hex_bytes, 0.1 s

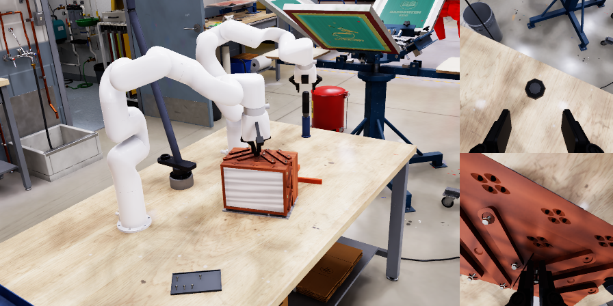R 51 675 1624, 0 99 15, -99 2 -11, 6. L 322 637 2252, 9 87 49, 98 0 -18, 62. Camera 907, -3 39 92, 100 7 0

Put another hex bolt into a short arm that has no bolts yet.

8027FF805800800801FF47FF8007FF8008008014C7
